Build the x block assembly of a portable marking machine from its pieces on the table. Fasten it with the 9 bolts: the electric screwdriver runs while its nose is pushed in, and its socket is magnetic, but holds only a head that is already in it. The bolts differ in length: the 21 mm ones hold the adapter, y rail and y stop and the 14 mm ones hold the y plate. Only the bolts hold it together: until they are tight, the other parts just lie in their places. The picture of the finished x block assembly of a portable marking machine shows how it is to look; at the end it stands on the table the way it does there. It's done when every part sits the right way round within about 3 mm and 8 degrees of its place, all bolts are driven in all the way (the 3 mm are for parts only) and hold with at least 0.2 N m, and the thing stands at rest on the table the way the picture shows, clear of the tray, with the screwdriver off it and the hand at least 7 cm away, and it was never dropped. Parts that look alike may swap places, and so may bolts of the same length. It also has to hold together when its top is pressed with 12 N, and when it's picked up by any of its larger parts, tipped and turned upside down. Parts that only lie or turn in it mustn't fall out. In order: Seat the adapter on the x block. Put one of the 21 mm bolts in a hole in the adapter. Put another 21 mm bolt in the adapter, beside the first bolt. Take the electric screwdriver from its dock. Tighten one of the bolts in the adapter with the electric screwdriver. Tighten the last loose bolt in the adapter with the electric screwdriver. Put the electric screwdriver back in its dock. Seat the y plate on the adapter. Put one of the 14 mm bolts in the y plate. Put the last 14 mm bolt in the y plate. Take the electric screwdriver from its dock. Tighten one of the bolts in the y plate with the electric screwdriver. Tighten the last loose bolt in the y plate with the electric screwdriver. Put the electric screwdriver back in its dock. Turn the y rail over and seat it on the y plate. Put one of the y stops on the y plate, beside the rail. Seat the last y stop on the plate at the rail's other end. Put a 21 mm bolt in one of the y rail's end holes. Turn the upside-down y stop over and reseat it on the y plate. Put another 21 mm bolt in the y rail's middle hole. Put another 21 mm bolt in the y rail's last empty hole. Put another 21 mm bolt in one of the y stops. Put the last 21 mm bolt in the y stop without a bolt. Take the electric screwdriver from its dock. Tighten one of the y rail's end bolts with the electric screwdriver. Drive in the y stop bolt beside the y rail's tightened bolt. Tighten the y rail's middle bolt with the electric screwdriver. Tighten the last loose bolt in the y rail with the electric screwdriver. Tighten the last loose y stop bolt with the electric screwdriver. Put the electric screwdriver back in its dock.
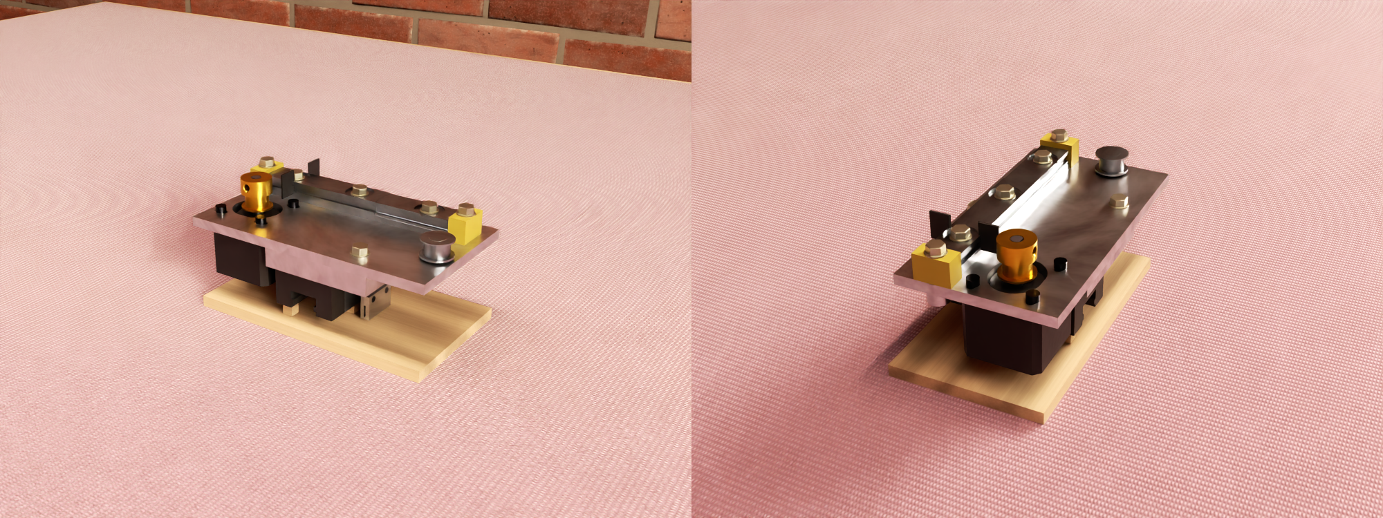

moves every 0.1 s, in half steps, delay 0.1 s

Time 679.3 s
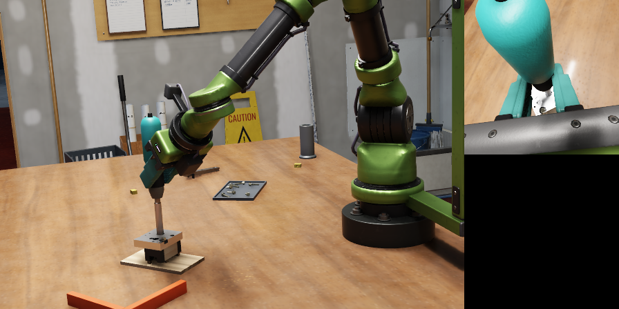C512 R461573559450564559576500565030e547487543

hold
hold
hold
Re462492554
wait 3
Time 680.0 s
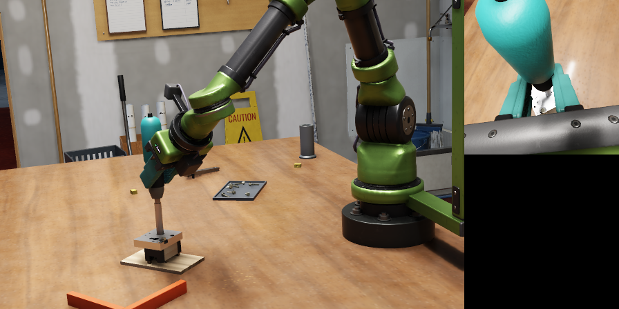C512 R461573559450564559577500564030e543485549

R503516501
hold
R503510501
R496444501
R489364500
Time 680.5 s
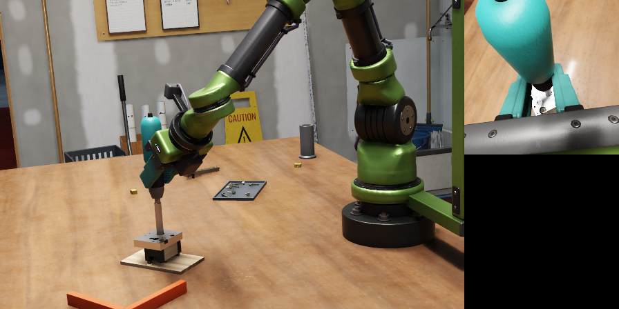C512 R461572559450564559576500565030e543485550

R490374495
R499454492
R505516483
R509538473
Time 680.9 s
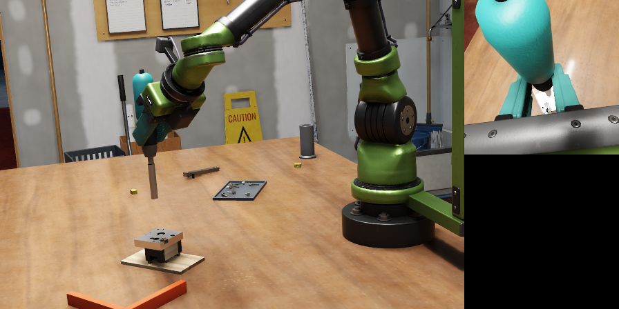C512 R460555558451565558576500564030e549481558

R512544468
R512542468
R510534475
R508524482
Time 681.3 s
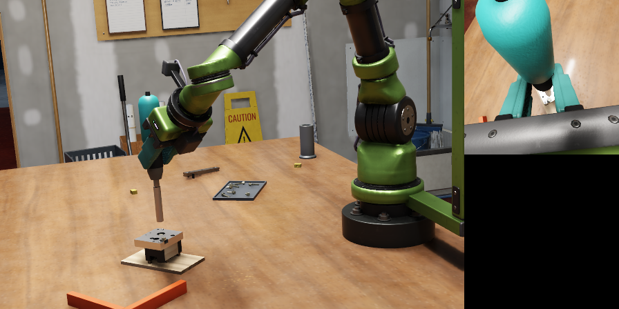C512 R462564551451565558576500565030e546483553

R503512490
hold
R500498500
hold
hold
